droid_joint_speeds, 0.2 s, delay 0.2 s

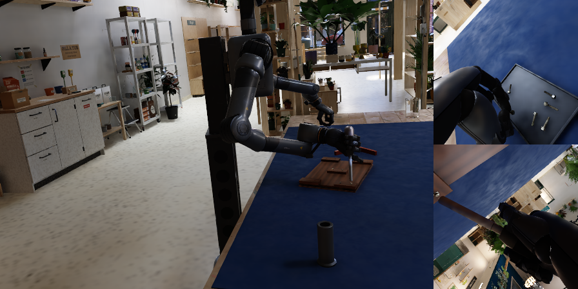R joints -24 34 -36 110 -76 -70 2, 400 -325 158, 34 -94 5, 90 31 -29, 0, tips 66 96 78, 23 33 78, 6 28 67, -12 25 63. L joints -5 61 -6 76 87 -45 -45, 455 578 32, -4 5 -100, -93 36 6, 0, tips 18 -40 107, 24 -51 109, 6 -44 68, -13 -42 60. Torso joints 727. Base. Camera 38 -1691 576, -10 96 -25, 99 7 -11

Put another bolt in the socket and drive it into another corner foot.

[0.02, -0.04, -0.03, 0.22, 0.07, 0.01, -0.26, 1.00, 0.000, 0.000, 0.000, 0.000, 0.000, 0.000, 0.000, 0.000, 0.000, 0.000, 0.000, 0.000, -0.13, 0.07, 0.10, 0.30, 0.12, -0.17, 0.45, 1.00, 0.000, 0.000, 0.000, 0.000, 0.000, 0.000, 0.000, 0.000, 0.000, 0.000, 0.000, 0.000, 0.000, 0.000, 0.000, 0.00]
